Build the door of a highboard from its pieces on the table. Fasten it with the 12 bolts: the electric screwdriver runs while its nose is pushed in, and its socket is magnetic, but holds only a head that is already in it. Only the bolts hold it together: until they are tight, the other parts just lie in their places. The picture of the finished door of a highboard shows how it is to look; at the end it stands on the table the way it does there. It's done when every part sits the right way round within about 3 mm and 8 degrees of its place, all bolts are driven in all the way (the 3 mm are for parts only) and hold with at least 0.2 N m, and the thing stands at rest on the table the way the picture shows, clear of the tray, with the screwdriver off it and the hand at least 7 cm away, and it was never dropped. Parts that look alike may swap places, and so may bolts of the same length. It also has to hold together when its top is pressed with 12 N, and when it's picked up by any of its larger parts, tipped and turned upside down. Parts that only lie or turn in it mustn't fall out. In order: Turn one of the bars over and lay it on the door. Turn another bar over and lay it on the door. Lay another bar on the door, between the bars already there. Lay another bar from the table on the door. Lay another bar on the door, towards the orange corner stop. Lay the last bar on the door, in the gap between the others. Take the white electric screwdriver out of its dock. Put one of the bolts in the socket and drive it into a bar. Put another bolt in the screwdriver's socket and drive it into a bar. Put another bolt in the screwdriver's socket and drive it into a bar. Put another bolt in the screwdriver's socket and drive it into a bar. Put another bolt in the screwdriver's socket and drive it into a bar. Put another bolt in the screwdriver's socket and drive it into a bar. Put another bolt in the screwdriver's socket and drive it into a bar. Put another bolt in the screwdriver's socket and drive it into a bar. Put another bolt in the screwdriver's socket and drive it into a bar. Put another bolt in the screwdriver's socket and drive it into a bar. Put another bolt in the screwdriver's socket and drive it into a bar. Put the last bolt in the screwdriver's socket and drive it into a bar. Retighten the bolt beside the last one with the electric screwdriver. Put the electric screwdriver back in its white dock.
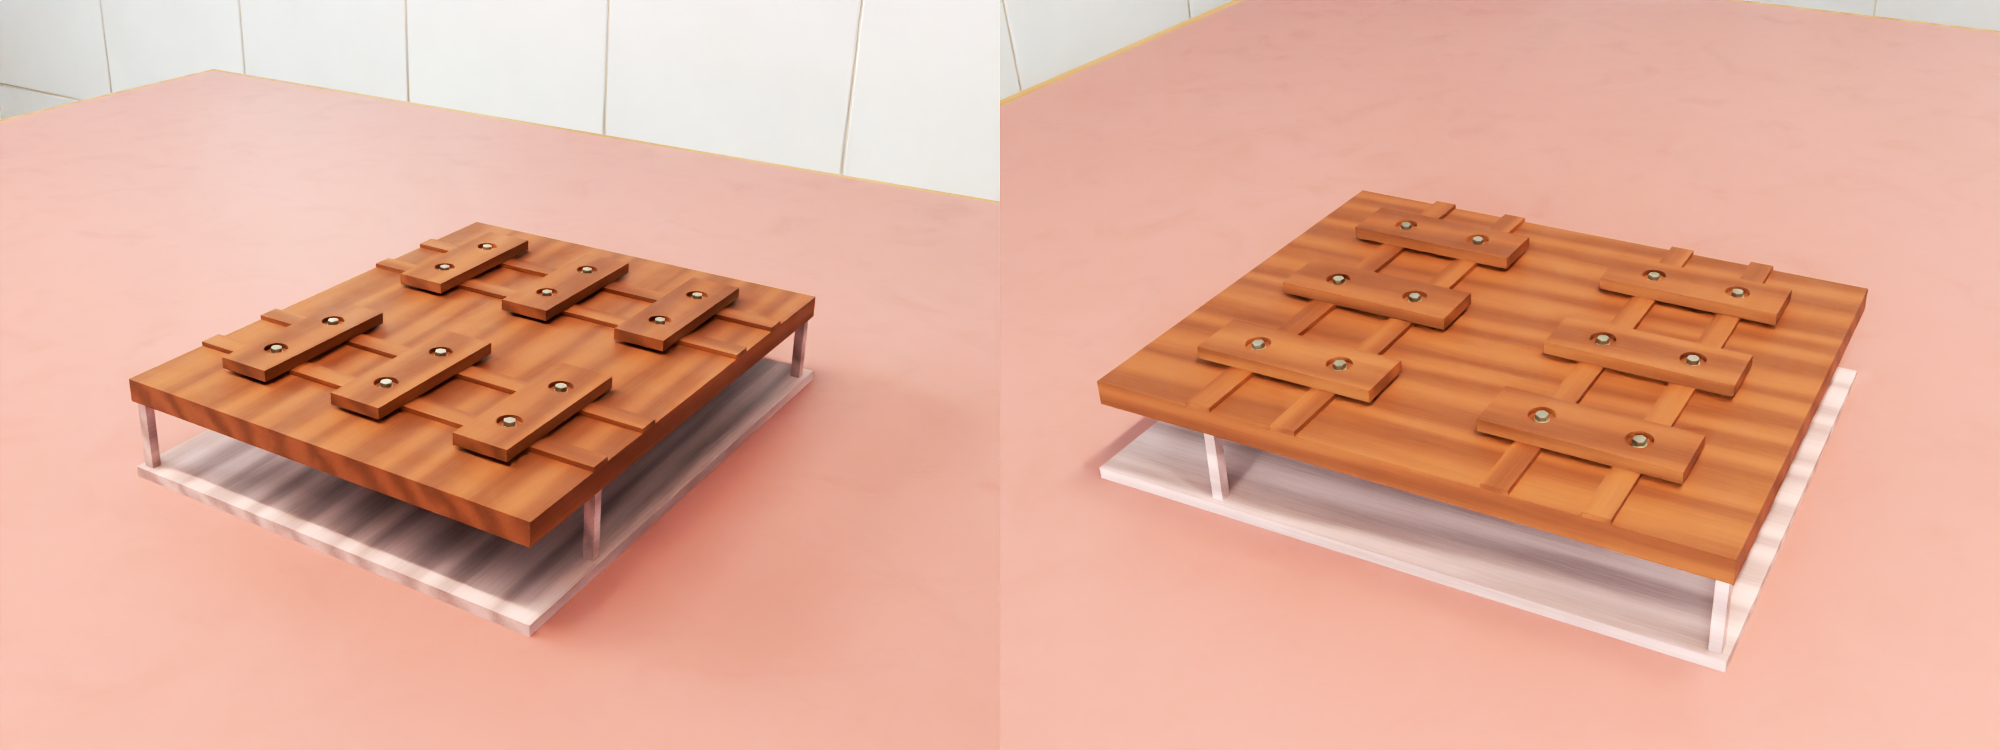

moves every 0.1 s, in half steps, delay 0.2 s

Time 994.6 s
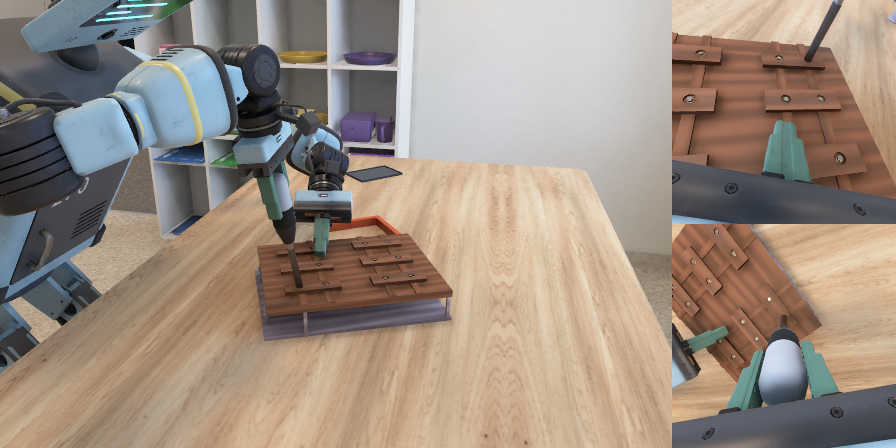C522 R477579460517598511475515404036e416542398 L490615495494557418400501508000e461577609

hold
hold
hold
R500502476
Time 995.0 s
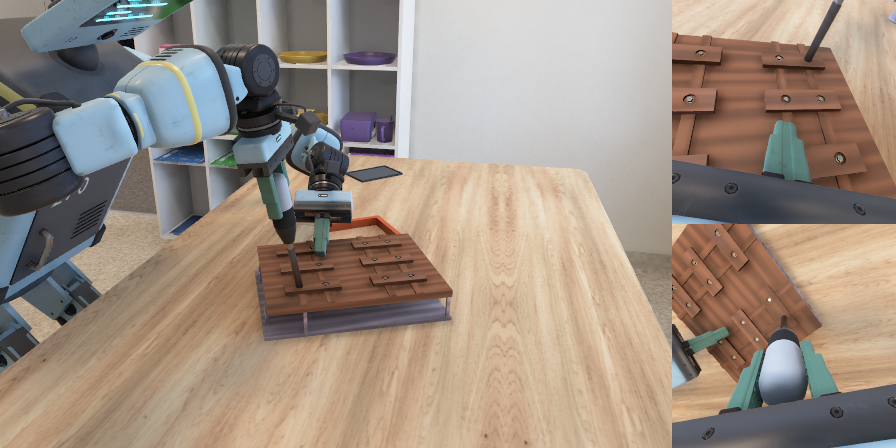C522 R477579460517598511475515404036e415542398 L490615495494557418400501508000e461577609

R502502476501502506500
R504502476501502508500
R506502475
R509500473501502508500
